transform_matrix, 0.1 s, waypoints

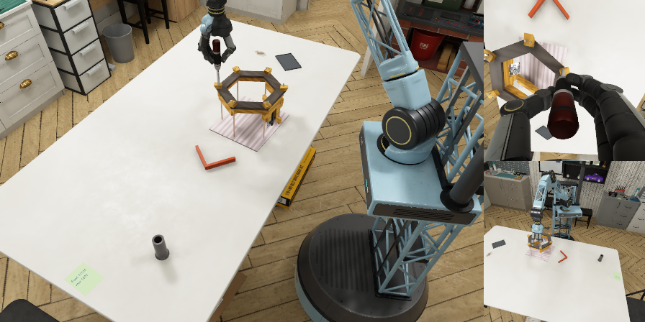R 729 -366 336, 1 0 -100, 96 -28 1, 16, tips 0 -24 174, 30 10 175, 0 15 177, -30 95 176. Base. Camera 464 934 1154, 9 -67 -73, -99 -13 0
matrix: 0.283 0.959 0.015 0.729 0.959 -0.283 -0.003 -0.366 0.001 0.015 -1.000 0.336; gripper: 0.016; thumb: 0.000 -0.024 0.174; index: 0.030 0.010 0.175; middle: 0.000 0.015 0.177; ring: -0.030 0.095 0.176
base: 0.000 0.000 0.000

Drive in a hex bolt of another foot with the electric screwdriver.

matrix: 0.283 0.959 0.016 0.729 0.959 -0.283 0.003 -0.368 0.007 0.015 -1.000 0.346; gripper: 0.001; thumb: 0.000 -0.004 0.166; index: 0.030 -0.001 0.170; middle: 0.000 -0.005 0.167
base: 0.000 0.000 -0.001
